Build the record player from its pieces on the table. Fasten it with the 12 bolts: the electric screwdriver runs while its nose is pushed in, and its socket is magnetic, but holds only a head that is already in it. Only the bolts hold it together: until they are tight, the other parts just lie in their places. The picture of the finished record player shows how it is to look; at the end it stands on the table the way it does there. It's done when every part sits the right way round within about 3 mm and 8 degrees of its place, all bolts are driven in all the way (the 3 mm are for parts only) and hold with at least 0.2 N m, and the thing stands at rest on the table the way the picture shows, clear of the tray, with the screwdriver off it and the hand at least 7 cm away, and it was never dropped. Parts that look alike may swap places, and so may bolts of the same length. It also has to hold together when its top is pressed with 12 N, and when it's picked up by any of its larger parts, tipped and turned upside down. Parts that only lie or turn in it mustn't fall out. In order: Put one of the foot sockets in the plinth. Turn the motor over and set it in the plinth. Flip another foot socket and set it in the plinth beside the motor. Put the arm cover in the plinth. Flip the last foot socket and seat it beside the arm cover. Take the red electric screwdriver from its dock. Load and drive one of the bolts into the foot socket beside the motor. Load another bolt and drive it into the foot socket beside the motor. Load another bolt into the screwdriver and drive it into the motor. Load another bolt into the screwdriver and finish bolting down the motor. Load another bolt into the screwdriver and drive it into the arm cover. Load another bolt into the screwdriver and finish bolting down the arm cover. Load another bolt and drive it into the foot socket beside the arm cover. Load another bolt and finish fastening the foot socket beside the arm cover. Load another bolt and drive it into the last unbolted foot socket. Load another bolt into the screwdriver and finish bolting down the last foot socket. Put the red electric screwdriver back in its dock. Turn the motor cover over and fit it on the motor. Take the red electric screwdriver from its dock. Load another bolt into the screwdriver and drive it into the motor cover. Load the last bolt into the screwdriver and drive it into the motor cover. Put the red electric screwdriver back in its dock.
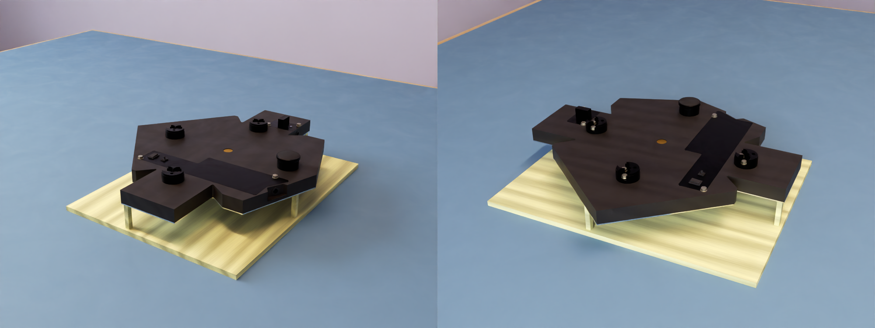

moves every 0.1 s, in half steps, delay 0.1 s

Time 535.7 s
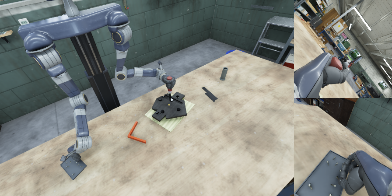C543 R360706345482596477416498555000t518539606i520552608m507545563r490543556l478542551e369646414 L512646431467489406406511532000t536437602i519466573m506467572r491471567l479471565e429644479

R500480502500498498500 L498500502
R505470503498492498500 L498490502498500502500
R509460505494486499500 L498478502500500502500
R515458506490478498500 L495464495500500502500
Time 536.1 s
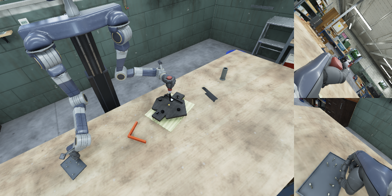C543 R362699345485595473413500550000t518539606i520552608m507545563r490543556l478542551e366646417 L512644431467489406406510532000t536437602i519466573m506467572r491471567l479471565e429644480

R518460510485470496500 L491454483503500504500m500489483
R520464511483464496500 L488456459505500507500
R524468511483460496500 L483462440508498511500
R526470510481458495500 L476474423510498515500
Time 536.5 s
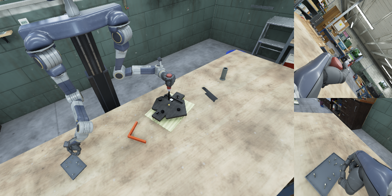C543 R367691346496592460403507525000t518539606i520552608m507545563r490543556l478542551e354646425 L510635423468490406405504532000t536437602i519466573m505467572r491471567l479471565e425642483

R526470512481458495500 L471488411511498517500
R526472512481460495500 L468494408511498517500l499490483
R528474510481460495500 L470494407513498518500
R534478511483462494500 L470492407513498518500
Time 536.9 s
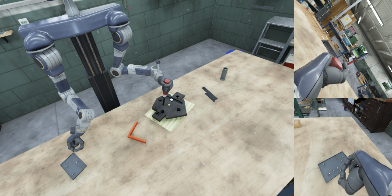C543 R374684348514585449401512492000t518539606i520552608m507545563r490543556l478542551e339643431 L504634402469493405406489531000t536437602i519466573m505467572r491471567l479471565e423640489

R542484514483464496500 L470492407513498518500
R551490515485468496500 L472494407515498518500
R557496516487472496500 L474494407513498516500
R563498517487474496500 L474494407513498516500r498486488
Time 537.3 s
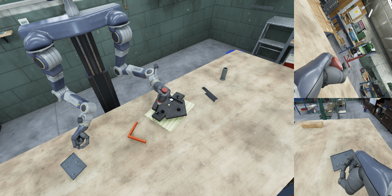C543 R386682351530578445407512467000t518539606i520552608m507545563r490543556l478542551e332641431 L498632382470497405408474529000t536437602i519466573m505467572r491470567l479471565e431643489

R567500518490476498500 L474494407513498518500
R570500520490476498500 L474494407513498518500l499490482
R567502518489476496500e505506477 L474496405514498516500
R567504518489476496500 L472498405514498516500
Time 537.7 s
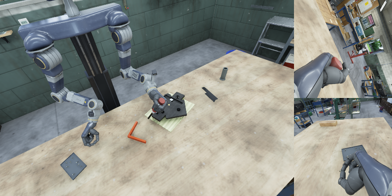C543 R401682355542573446415511449000t518539606i520552608m507545563r490543556l478542551e333642427 L492631360471500404413459526000t536437602i519466573m505467572r491470567l478471565e444646479

R569502516490476498500 L470496407513496518500
R569498518488474498500 L472494405513496518500l500490482
R568498520488474498500 L476492405513498518500
R568502522489476496500 L481492414513500518500
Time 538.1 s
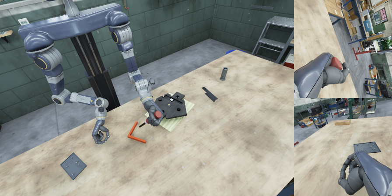C543 R417682359553567448426507433000t518539606i520552608m507545563r490543556l478542551e336643424 L486631338472504404419446521000t536437602i519466573m505467572r491470566l479471565e460645463

R568504522489476496500 L485492427512498514500
R567502518490476498500 L488494449510498511500
R567500514490476498500 L490496471507500507500
R561500513492478497500 L494498489
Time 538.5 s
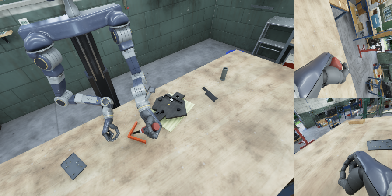C543 R433683362563562454440503420000t518539606i520552608m507545563r490543556l478542551e342645422 L483630326472507404423438517000t536437602i519466573m505467572r491470566l479471565e466641450

R552500512492480497500 L498498498502500502500
R538500509493486497500
R525500506496490499500
R511498504 Lr499486488
